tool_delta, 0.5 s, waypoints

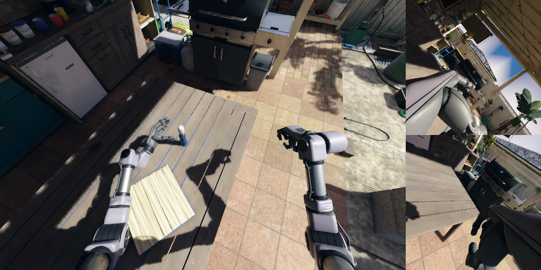R 384 625 321, 0 100 0, -18 0 98, 5, tips 15 32 108, 22 61 109, 5 44 74, -11 41 66, -27 37 59. L -171 635 409, 93 -12 34, 35 7 -94, 96, tips 15 12 123, 26 -101 126, 5 -106 125, -16 -106 122, -40 -102 103. Base. Head 0 60. Camera 1613, 0 87 50, 100 0 0

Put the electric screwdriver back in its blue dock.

done
